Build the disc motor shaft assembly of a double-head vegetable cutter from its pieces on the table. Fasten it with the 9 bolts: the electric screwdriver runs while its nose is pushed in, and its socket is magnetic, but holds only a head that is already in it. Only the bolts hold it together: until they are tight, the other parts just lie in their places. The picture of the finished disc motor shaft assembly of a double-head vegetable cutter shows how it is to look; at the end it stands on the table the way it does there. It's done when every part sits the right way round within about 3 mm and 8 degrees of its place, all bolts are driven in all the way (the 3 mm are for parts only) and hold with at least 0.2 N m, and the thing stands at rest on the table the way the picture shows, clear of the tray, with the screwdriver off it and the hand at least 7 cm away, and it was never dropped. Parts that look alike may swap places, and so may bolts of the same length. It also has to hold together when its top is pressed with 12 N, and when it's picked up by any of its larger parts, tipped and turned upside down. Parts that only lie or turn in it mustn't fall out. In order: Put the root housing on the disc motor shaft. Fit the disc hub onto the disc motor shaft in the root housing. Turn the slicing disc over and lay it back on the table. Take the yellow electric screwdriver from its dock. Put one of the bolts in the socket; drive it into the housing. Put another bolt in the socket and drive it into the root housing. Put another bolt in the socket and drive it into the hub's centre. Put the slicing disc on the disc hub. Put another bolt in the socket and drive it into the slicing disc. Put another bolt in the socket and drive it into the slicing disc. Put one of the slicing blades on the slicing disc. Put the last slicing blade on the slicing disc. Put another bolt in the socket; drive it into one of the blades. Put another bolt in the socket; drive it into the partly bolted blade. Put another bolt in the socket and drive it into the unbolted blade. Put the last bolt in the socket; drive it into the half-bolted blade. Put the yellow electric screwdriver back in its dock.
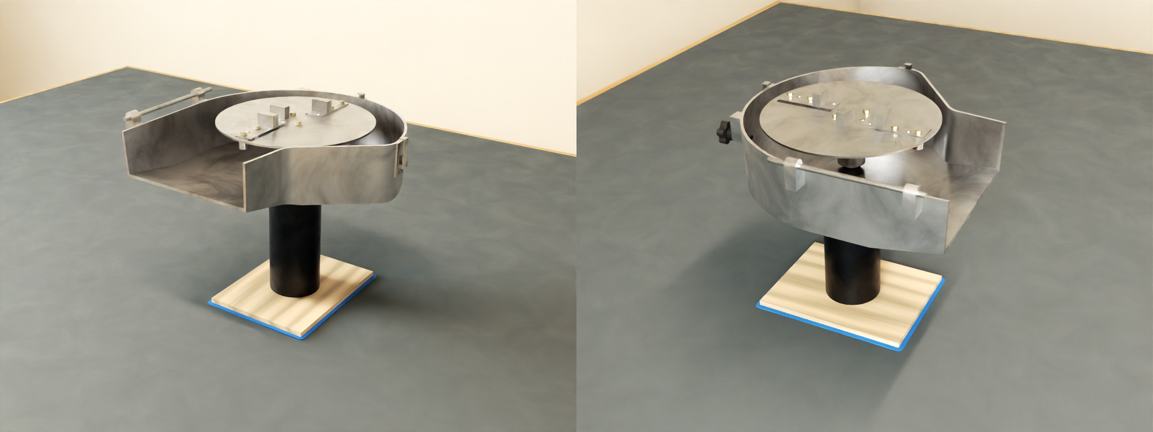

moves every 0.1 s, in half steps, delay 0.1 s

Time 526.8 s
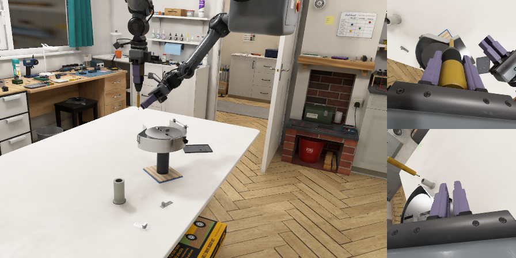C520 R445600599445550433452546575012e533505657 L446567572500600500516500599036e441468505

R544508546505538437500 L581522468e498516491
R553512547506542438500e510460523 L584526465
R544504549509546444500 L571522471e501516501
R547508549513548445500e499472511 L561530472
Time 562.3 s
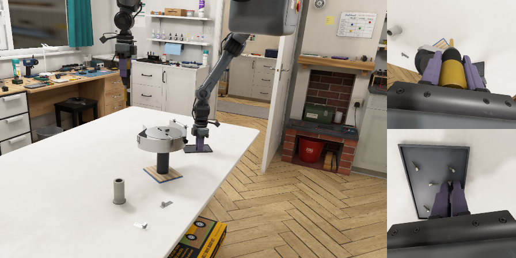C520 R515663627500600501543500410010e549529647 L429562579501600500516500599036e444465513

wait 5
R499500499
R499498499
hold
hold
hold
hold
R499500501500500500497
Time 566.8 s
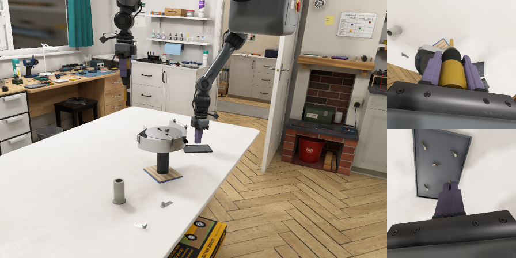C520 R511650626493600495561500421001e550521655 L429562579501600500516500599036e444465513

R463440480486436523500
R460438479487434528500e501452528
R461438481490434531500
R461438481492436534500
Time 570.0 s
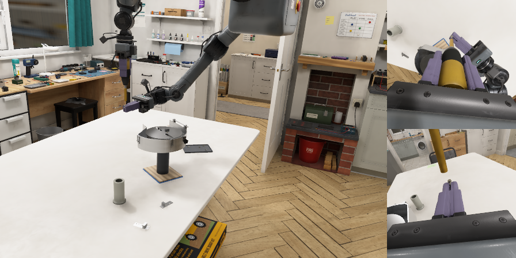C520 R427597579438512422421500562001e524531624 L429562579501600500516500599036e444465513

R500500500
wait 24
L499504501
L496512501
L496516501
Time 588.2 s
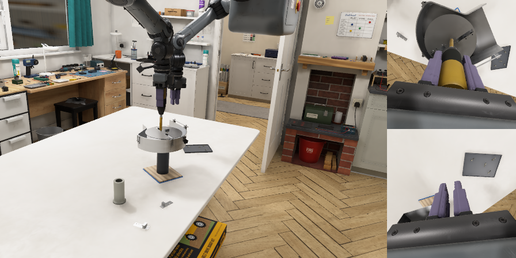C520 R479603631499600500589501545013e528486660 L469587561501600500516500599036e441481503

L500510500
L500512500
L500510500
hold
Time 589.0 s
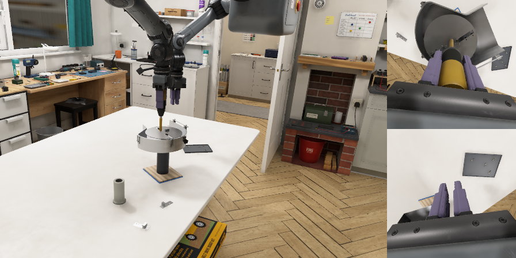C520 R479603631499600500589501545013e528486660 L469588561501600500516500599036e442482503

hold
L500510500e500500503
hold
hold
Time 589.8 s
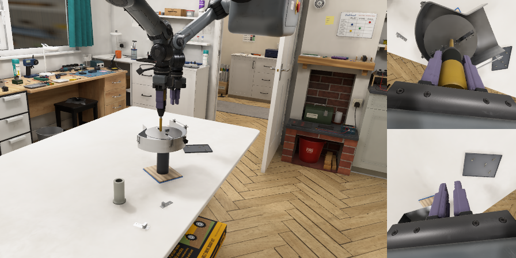C520 R479603631499600500589501545013e528486660 L469588561501600500516500599036e442482504

hold
hold
L501510499
hold
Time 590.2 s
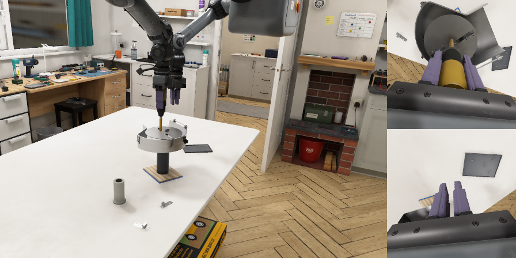C520 R479603631499600500589501545013e528486660 L469589561501600500516500599036e442482504

hold
hold
hold
L499510499
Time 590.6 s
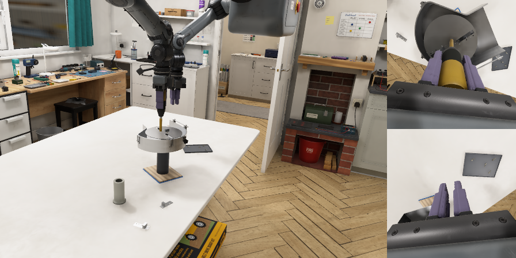C520 R479603631499600500589501545013e528486660 L469589561501600500516500599036e442482504

hold
hold
hold
L501510499
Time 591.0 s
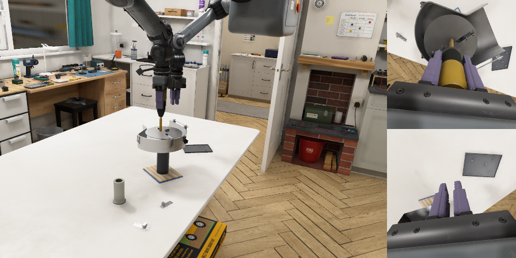C520 R479603631499600500589501545013e528486660 L469589561501600500517500599036e442482504

hold
hold
hold
hold
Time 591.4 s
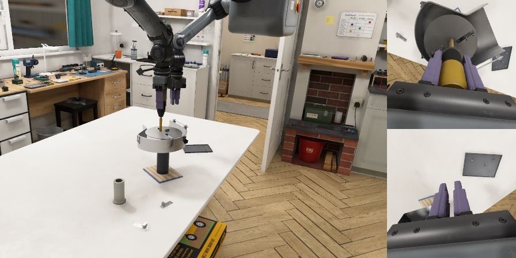C520 R479603631499600500589501545013e528486660 L469589561501600500516500599036e442482504

L500510500
hold
hold
hold
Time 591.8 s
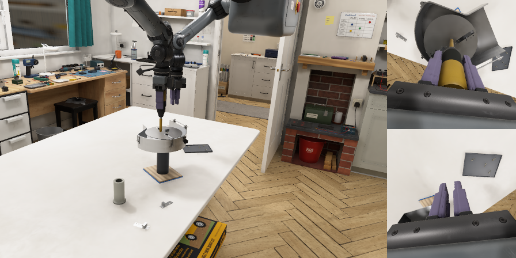C520 R479603631499600500589501545013e528486660 L469589561501600500516500599036e442482504

hold
hold
hold
hold
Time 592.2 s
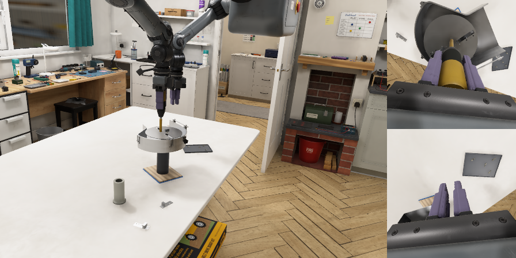C520 R479603631499600500589501545013e528486660 L469589561501600500516500599036e442482504

hold
hold
hold
hold
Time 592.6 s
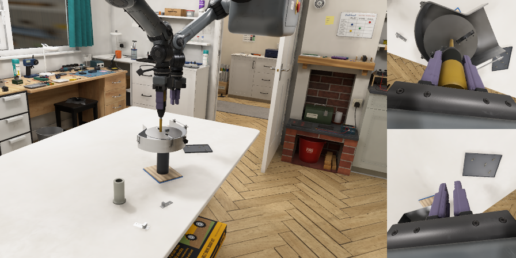C520 R479603631499600500589501545013e528486660 L469589561501600500516500599036e442482504

hold
hold
hold
hold
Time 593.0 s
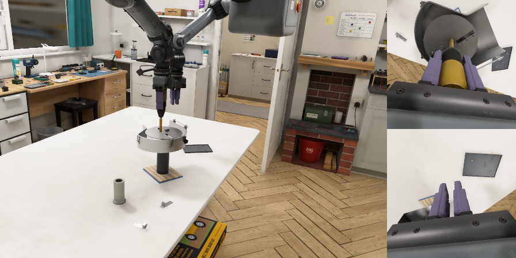C520 R479603631499600500589501545013e528486660 L469589561501600500516500599036e442482504

hold
hold
hold
hold
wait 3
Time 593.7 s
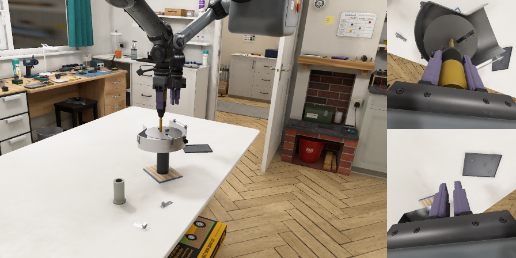C520 R479603631499600500589501545013e528486660 L469589561501600500516500599036e442482504

hold
hold
hold
hold
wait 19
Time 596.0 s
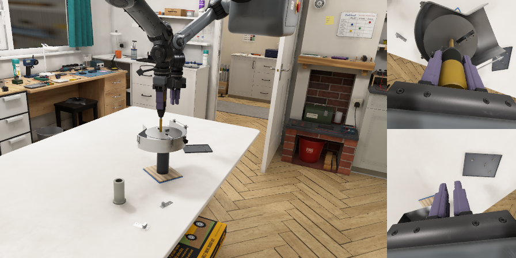C520 R479603631499600500589501545013e528486660 L469589561501600500516500599036e442482504

hold
hold
hold
hold
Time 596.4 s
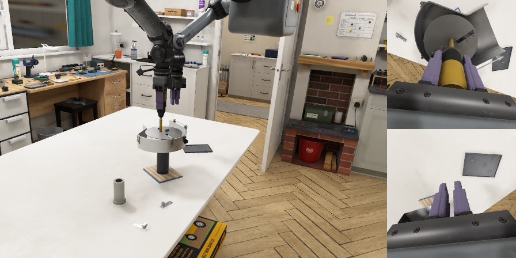C520 R479603631499600500589501545013e528486660 L469589561501600500516500599036e442482504

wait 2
R501500499
R505500490500508500500 L499498499
R508502479500516500509 L499488499
R515502463500526500500e495506494 L500472500
R517502447500538500500 L499456499
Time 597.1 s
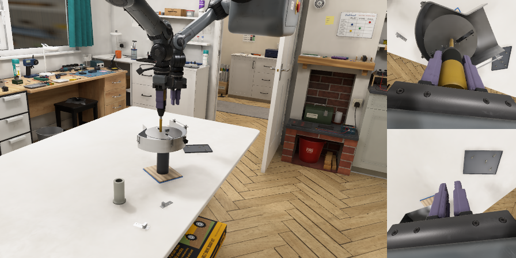C520 R480603629499600500592501539013e528487660 L469588561501600500516500599036e441482503

R522504432500550500500 L491450490
R530506422499556499500 L484454474
R530504417500558500500 L477464456
R529504415500560500500 L472478442
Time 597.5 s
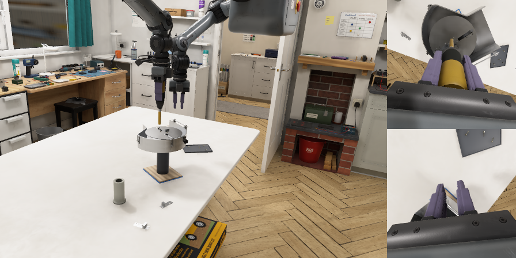C520 R486604615500600500600500504022e527492658 L468578558501600500516499599036e440475499

R532504415499562499500e480534472 L464490427
R530504417500562500500 L459496418
R529504418500560500500 L457498415e497484409
R528504421499558499500 L457500415
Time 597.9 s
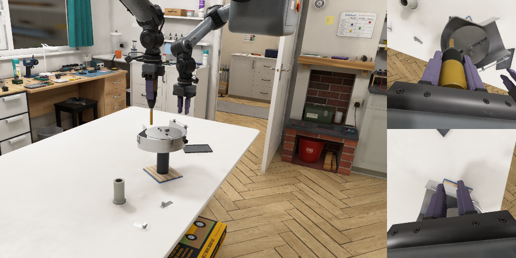C520 R493605596499600500591501458022e523500652 L460575542501600500516499599036e437472481

R524504433500550500500 L458500417
R521504446500540500500 L457498415
R515502460500528500500 L457498415
R508502476500518500500 L458498420e524490419
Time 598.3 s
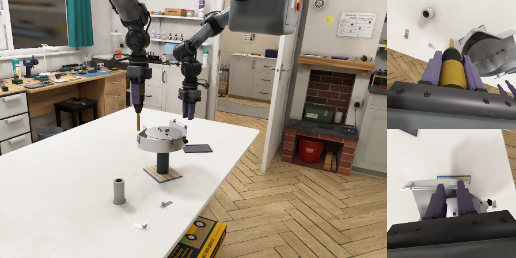C520 R499606580499600500569501427022e520508644 L450576523501600500516500599036e439469460

R502500490e493504493 L464498430
L471498443
L478498461
L487500474
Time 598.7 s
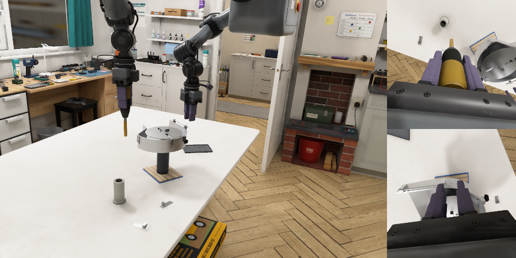C520 R500605577499600500563501422022e518509642 L442575508501600500516499599036e444467445

L495498488
R500500500 L497498497
hold
hold
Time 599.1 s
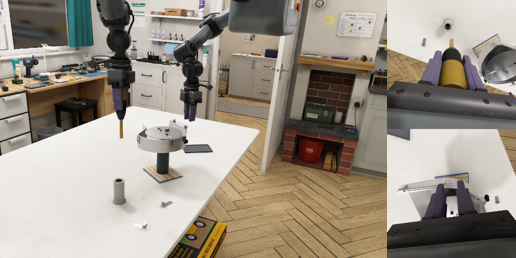C520 R500606577499600500563501422022e518509642 L441576504501600500516500599036e446468442

hold
B500502502
B500508508
L499498499 B501519519
B501531530
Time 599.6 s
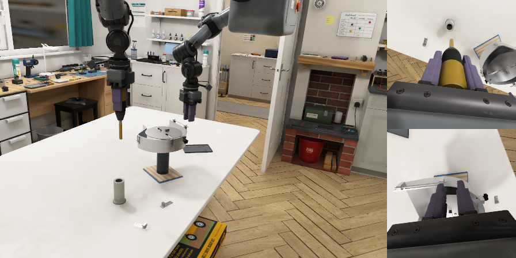C520 R498606574499600500564501423022e517509641 L440576500501600500515500599036e446468439

B501541540
B501549549
B500556555
B500561560
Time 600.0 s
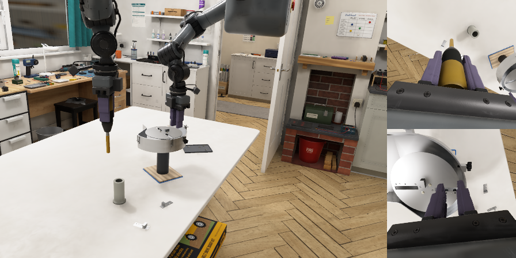C520 R485606548499600500574501433022e497509620 L437576467501600500501500600036e450468411

B500563563
B500564563
B500562561
B500559559
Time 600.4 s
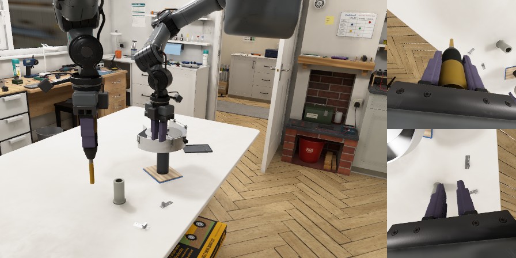C520 R472606507499600500585501448022e470509580 L441576419500600500482500598036e464468367

B500554554
B500546546
B500537537
R500500506 B501527527
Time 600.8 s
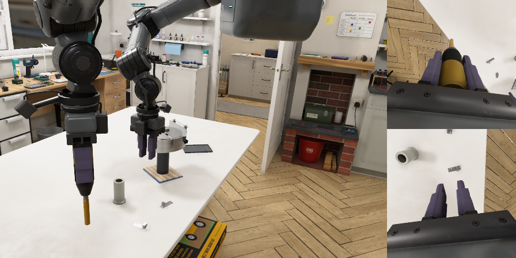C520 R468606472499600500593500462022e453509542 L451575380500600500466500594036e484468331

B501517516
B500506506
hold
hold
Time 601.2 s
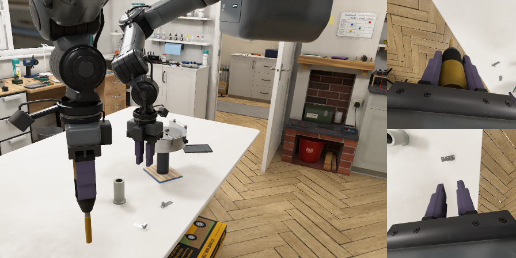C520 R468606464499600500594501466022e449509529 L455576371500600501463500593036e492468320

hold
hold
hold
hold
hold
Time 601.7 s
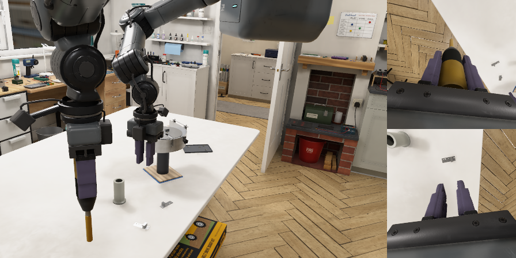C520 R468606464499600500594501466022e449509530 L455576371500600500463500593036e491468321

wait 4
R500506500
R500516500
R500534500
R500552500
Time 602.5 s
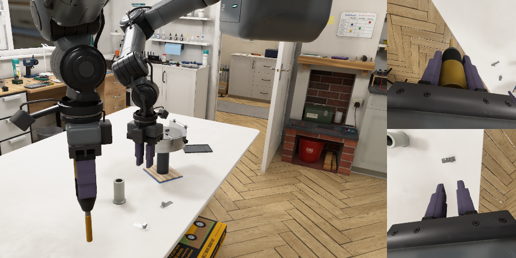C520 R468608464499600500594501466022e450510530 L455576371500600500463500593036e491468320

R500570500
R501584501
R501592501e521536484
R500592503
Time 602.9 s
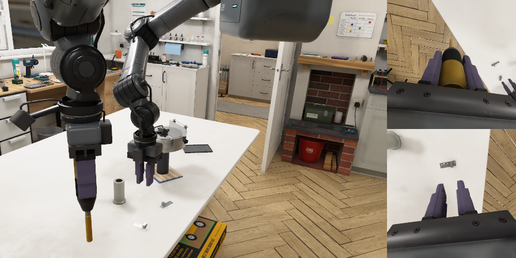C520 R468625464500600500594500466022e454517528 L455576371501600500463500593036e491468320

R499588501
R501582501
R500568500
R499554501e515520478
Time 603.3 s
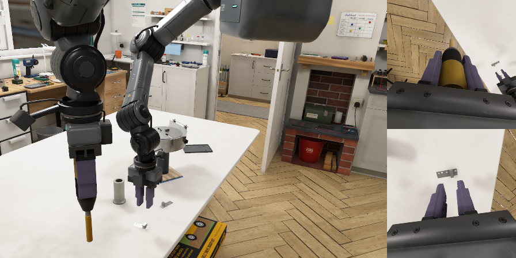C520 R468645465500600500594500466022e460526523 L455576371501600500463500593036e491468320

R499538501
R499522499
R500510500
hold
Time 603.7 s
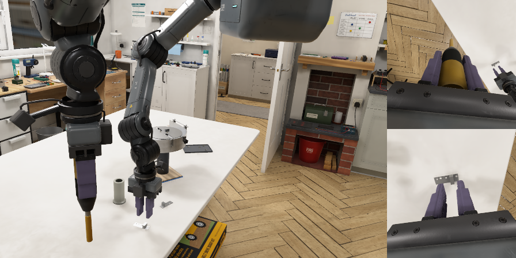C520 R468652465500600500594500466022e463530519 L455576371500600500463500593036e491468320

hold
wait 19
R500502500
R500506500
R500512500
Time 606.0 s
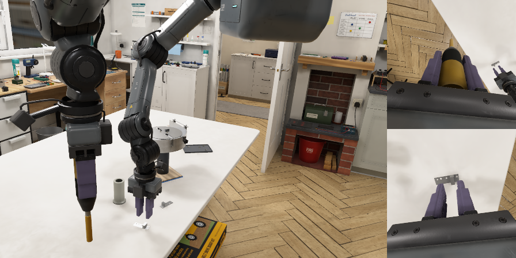C520 R468652465499600500594501466022e463530519 L455576371500600500463500593036e491468320

R501522499
R503528500
R503528500501500499500
R500524500
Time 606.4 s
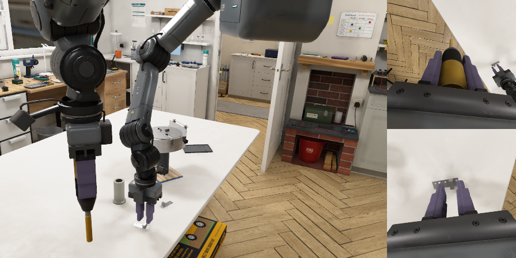C520 R468657465500600500594500466022e465532517 L455576371501600500463500593036e491468320

R499520499
R500514500
R500508500
R500506500
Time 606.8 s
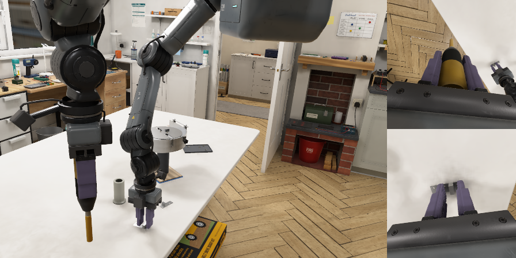C520 R468661465500600501594500466022e467534514 L455576371500600500463500593036e491468320

hold
hold
R500500500500502500478
hold
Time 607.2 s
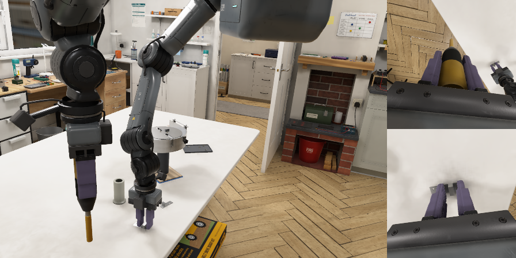C520 R468662465500600500594500466022e468535513 L455576371500600500463500593036e491468320

R500500500500500500500
hold
hold
hold
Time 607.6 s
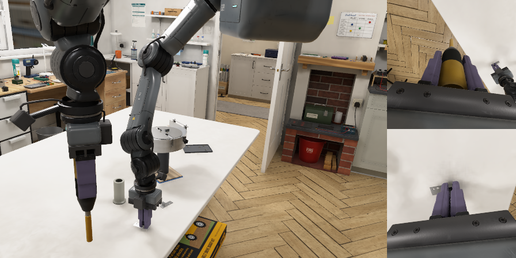C520 R468662465500600500594500465006e468535513 L455576371500600500463500593036e491468320

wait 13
R499492501
R500482503
R499468511500502500500e479480524
R500456521500504500500
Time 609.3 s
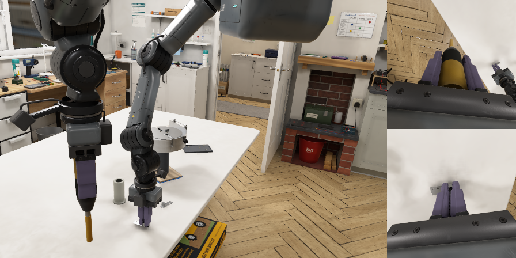C520 R469659465500600500594500465006e467534515 L455576371500600500463500593036e492468320

R499446538500506500500
R500440551500510500500
R499436562500512500500
R500436569500512500500e488454586
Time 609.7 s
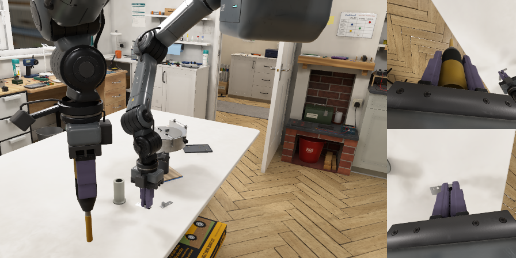C520 R468646475499600500591501460006e462527528 L455576371500600501463500593036e492468320

R500436572501514499500
R500436572500514497500
R500436572500512500500
R500436572500512500500e513446580
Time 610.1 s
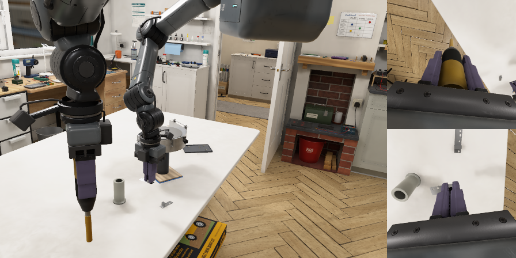C520 R469632491500600500587500451006e461517547 L455576371500600500463500593036e491468320

R500436572500514500500
R500438572500514500500
R502438574501514499500
R503440575501514499500
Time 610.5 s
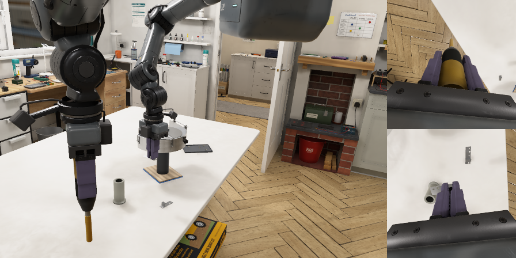C520 R469617507499600500581501442006e465505565 L455576371500600501463500593036e491467320

R501446577500512500500e549442569
R501456579500512500500
R498468585500514500500
R499482589500514500500
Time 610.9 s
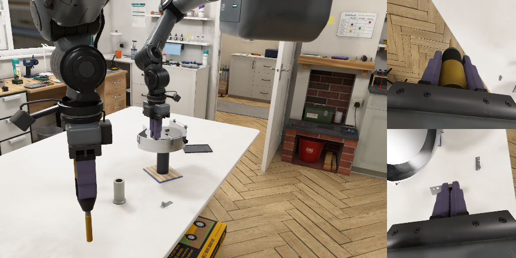C520 R469606524500600500575501434006e477492581 L455576371500600501463500593036e491468320

R500492594500512500500
R503498596500512500500
R503502596500514500500
R503504596500514500500
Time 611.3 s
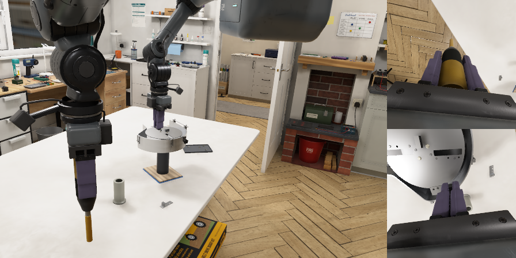C520 R470604545500600500568500427006e493484592 L455576371500600501463500593036e491468320

R502506589501512501500
R501508579501510501500
R501512561500508500500
R499516544500506500500
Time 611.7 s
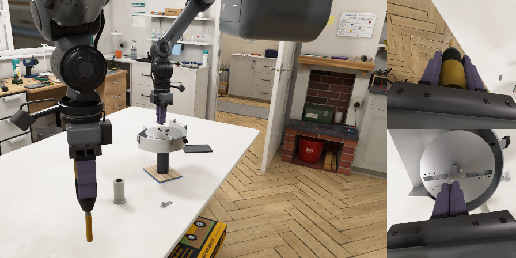C520 R470606564500600501561501421006e504479596 L455576371500600500463500593036e491467320

R499516523
R500514508
hold
hold
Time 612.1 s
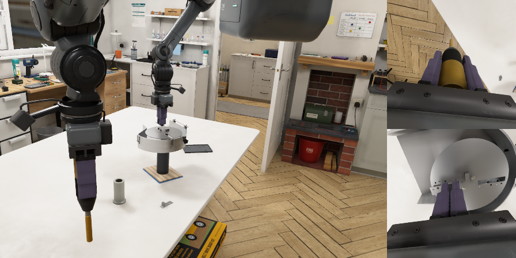C520 R470609569500600501560501420006e505479596 L455576371500600500463500593036e491467320

hold
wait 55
R500502500
R500506500500502500500
R500510500
